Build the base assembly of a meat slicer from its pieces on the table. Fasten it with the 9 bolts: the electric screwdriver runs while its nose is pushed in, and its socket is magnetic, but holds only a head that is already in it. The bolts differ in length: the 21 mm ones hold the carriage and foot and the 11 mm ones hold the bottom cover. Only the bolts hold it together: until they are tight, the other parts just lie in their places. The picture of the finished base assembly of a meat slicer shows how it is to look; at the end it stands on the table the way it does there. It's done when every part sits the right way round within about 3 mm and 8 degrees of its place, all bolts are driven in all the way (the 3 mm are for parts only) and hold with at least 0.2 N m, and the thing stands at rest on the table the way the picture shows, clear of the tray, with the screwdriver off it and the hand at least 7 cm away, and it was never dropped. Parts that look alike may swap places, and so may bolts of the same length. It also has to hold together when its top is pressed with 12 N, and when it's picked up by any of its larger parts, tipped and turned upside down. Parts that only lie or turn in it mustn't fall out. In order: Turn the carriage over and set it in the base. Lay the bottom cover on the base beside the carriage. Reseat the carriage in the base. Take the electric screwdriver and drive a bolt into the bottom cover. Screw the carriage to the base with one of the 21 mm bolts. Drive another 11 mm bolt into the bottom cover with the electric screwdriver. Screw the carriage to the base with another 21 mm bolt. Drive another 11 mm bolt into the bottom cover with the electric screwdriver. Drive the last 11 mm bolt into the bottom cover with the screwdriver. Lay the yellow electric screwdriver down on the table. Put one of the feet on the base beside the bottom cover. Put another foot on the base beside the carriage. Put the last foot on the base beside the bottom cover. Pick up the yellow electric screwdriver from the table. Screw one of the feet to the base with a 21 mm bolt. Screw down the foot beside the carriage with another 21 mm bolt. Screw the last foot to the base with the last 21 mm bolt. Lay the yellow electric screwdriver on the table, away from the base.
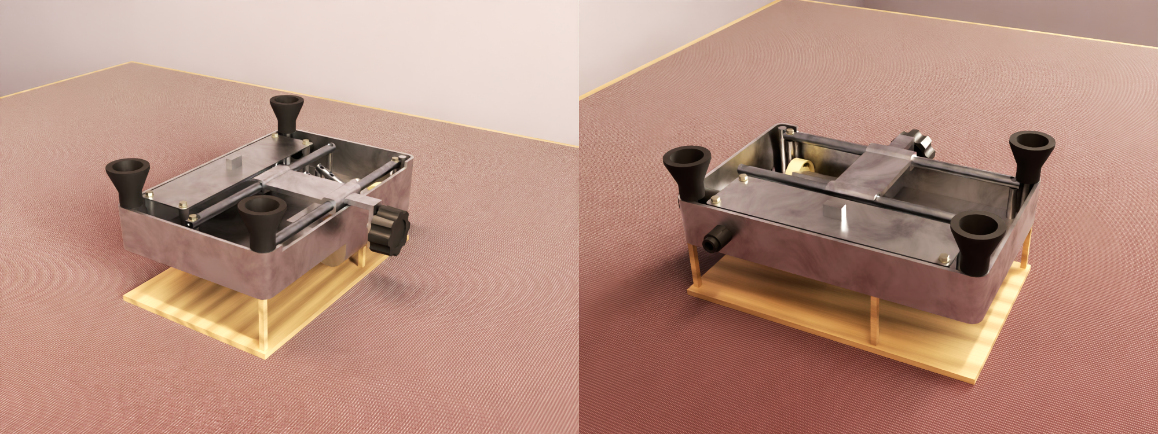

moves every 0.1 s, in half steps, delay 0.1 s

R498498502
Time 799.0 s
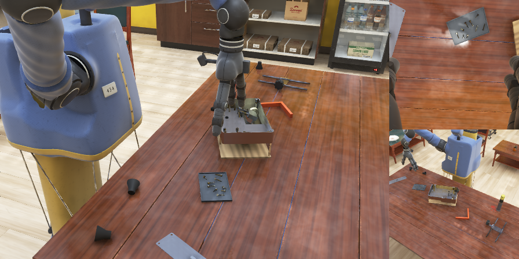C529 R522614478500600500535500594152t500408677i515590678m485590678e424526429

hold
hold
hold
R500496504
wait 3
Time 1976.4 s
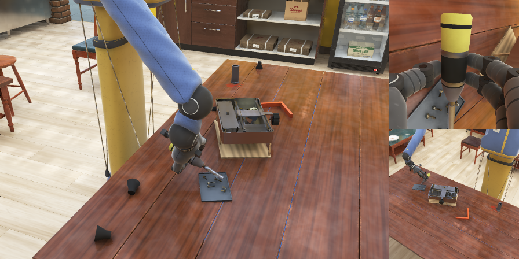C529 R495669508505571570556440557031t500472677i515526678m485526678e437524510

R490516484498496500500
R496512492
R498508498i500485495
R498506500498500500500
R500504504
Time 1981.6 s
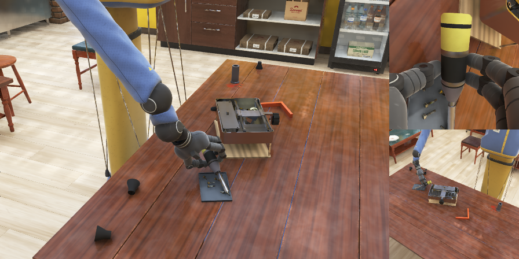C529 R514674512548571551580441507030t500472677i515525678m485526678e408525513

R498494482
R498494486
R500494494
hold
R500494500
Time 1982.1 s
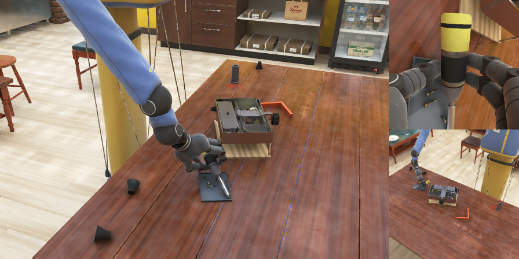C529 R514674508549571550580440507030t500472677i515525678m485526678e409525513

hold
hold
R498496502
hold
hold
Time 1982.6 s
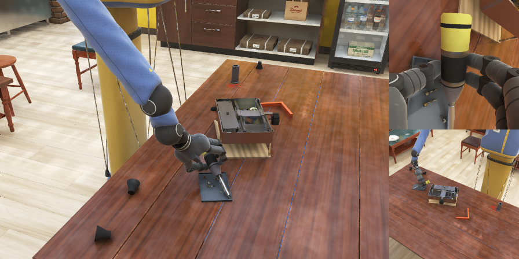C529 R514674508549571550580440507030t500472677i515525678m485526678e409525513

hold
Rt500523491
hold
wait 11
R496496500496494504500
R492498500490486512500
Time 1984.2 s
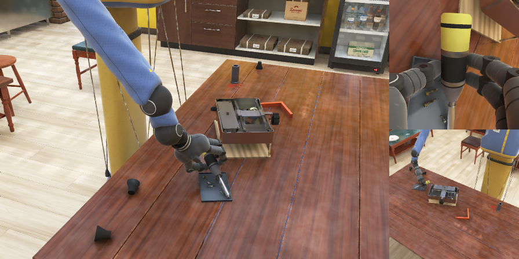C529 R514674508548572550580441508030t500472677i515525678m485526678e409525513

R494500500486484516500
R498500504484486518500
R502498506484490518500
R502494504486492520500
R504494504488492520500
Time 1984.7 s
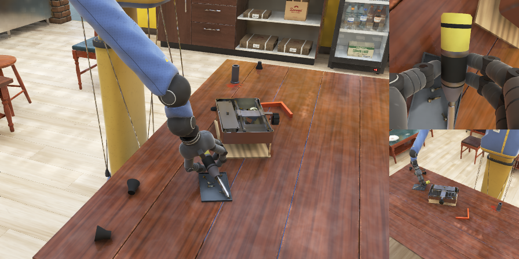C529 R513675508532583545586455523030t500473677i515525678m485526678e414524512

R504494504490492520500
R504496504490492522500
R504494504490490522500
R504494504490490520500
R504494504490492520500
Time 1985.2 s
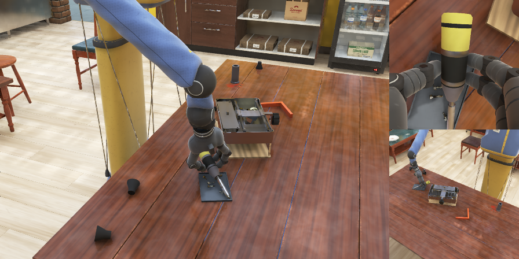C529 R513676508512591539591474533030t500473677i515526678m485526678e423526511

R504494504490492522500
R504492504488492522500
R504494504488490522500e566510501
R504494504490490520500
R504494504490492520500
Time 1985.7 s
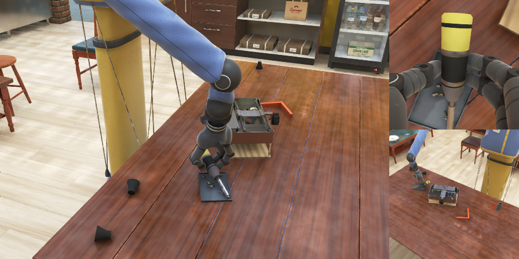C529 R513676508492595531591494541030t500473676i515526678m485526678e435527511

R502496504490492522500
R504496504488490522500m500484495
R504496504488490522500
R502494504490492520500e576510513
R504494504490492520500e582502515
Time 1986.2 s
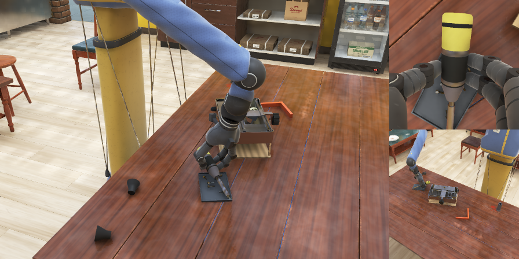C529 R513676509473594521587515547030t500473676i515526678m485526678e450530512

R504494504488492520500e588498517
R504498504488490522500t500522492i500484495e592500519
R502496502492492516500
R502494502
hold
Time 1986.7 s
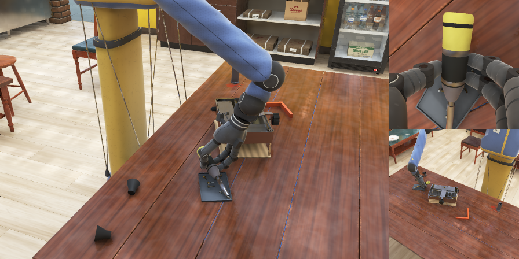C529 R514676509457590512580532550030t500473676i515526678m485526678e468529516

hold
hold
hold
hold
hold
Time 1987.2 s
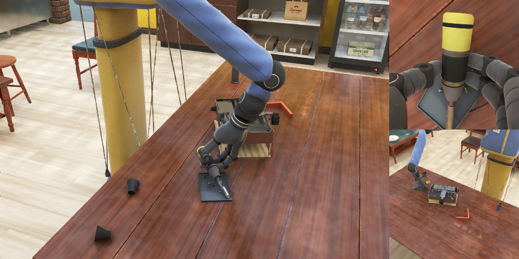C529 R514676509457590512580532551030t500473676i515526678m485526678e469529516

hold
hold
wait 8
R496496500498496500500e516498504
R488496498498488500500e516486502
R482494496500482500500e512480498
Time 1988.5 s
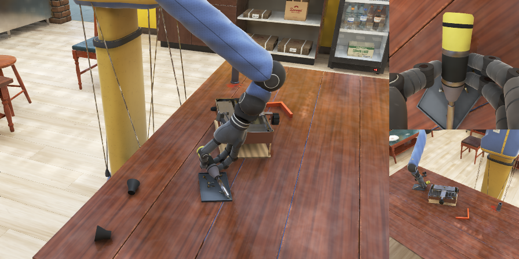C529 R513676508457590511580532551030t500473676i515526678m485526678e469528516

R476492494500478500500
R476492494502480496500
R484494496510494486500
R490494500518508476500
R492492500520512472500
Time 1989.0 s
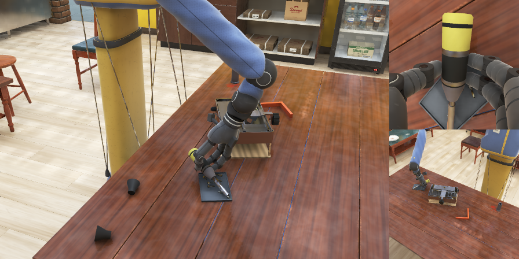C529 R509676507459591507573527563030t500473676i515526678m485526678e464523513

R492494500522512470500
R496494498522512470500
R496494496522514470500i500483494
R496494498522514470500
R494494498522514470500
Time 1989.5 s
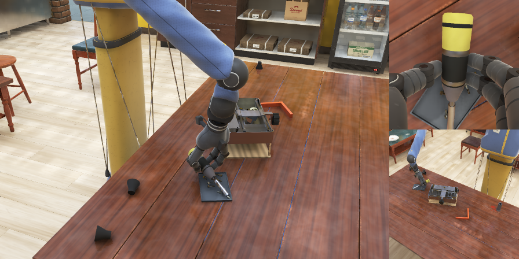C529 R508676506486595528582496556030t500473676i515526678m485526678e442521510

R494494498522514470500
R494494498518512472500
R496494498510506482500
R502494500
R504494502
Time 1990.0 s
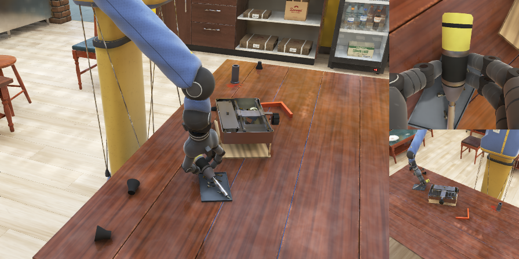C529 R508675506510590543583468546030t500473676i515526678m485526678e427521509

R502494500500500502500
R500494500494498508500
R502494504488494514500
R504494504486492518500
R504494504486492518500
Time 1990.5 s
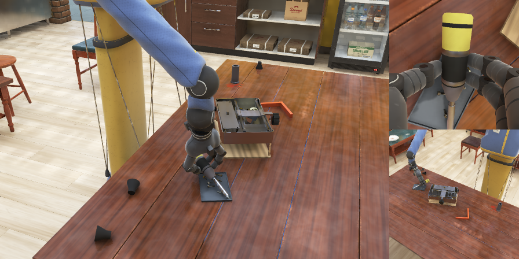C529 R508675505505592540584474548030t500473676i515526678m485526678e430521509

R504494504486492518500
R504494502486492518500
R504494504486492520500
R504494504486492520500
R504494504486492518500e568506507
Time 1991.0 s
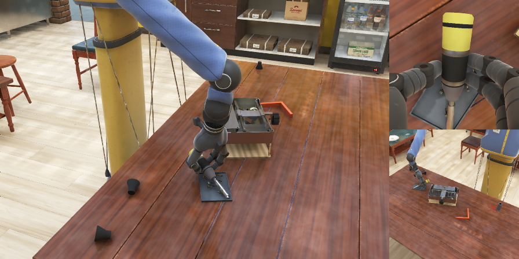C529 R508676506487595529583494556030t500473676i515526678m485526678e441522510

R502496504486492518500
R502496504486490518500
R502496504486490520500e572510511
R504494504486492520500
R504494504484492518500
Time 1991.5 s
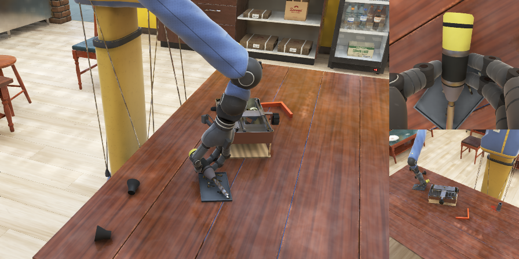C529 R509676506470594516578515561030t500473676i515526678m485526678e455522512

R504494504486492518500t500521492
R502496504486492520500
R502496504486492520500
R502494504486492518500
R502496504486490518500e582510529
